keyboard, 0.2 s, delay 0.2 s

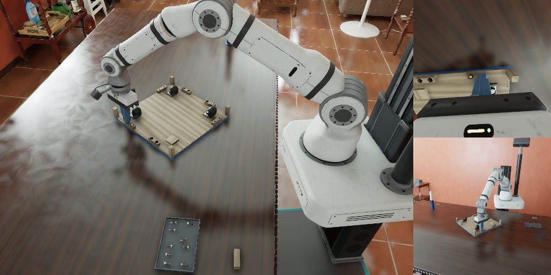R -282 737 889, -1 100 0, -74 0 67, 0. Base. Camera 776, 0 68 73, 100 0 0

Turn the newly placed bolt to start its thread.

> a1 f2
